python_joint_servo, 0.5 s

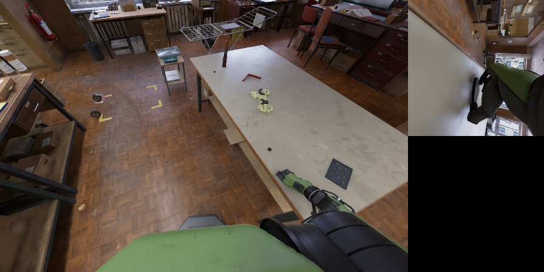R joints -39 54 84 21 -19, 345 -475 762, 69 -39 -60, 49 87 0, 31, tips 15 15 108, 16 79 109, 6 44 74, -10 40 66. Torso joints 724. Base. Head -5 54. Camera 123 -6 1470, 59 -5 -81, -9 -100 0
arm.servo_j([-0.672, 0.946, 1.464, 0.367, -0.335])
arm.gripper.move(0.031)
arm.move_thumb(0.015, 0.015, 0.108)
arm.move_index(0.016, 0.079, 0.109)
arm.move_middle(0.006, 0.044, 0.074)
arm.move_ring(-0.010, 0.040, 0.066)
torso.move(0.724)
base.move(0.000, 0.000, 0.000)
head.move(-0.086, 0.941)

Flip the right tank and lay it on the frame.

arm.servo_j([-0.672, 0.946, 1.462, 0.370, -0.334])
arm.gripper.move(0.010)
arm.move_thumb(0.017, 0.026, 0.105)
arm.move_index(0.018, 0.067, 0.106)
arm.move_middle(0.007, 0.044, 0.068)
arm.move_ring(-0.010, 0.040, 0.061)
